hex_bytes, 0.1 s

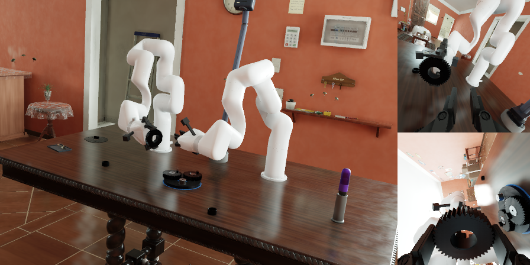R -165 475 1824, 62 3 -79, 13 98 14, 83. L -39 444 1771, -57 3 82, 73 -43 53, 22. Camera 649, 2 23 97, 100 -9 0

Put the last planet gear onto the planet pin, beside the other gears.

7EF7FF80F8108187E32C37F68008167FB81C807C19
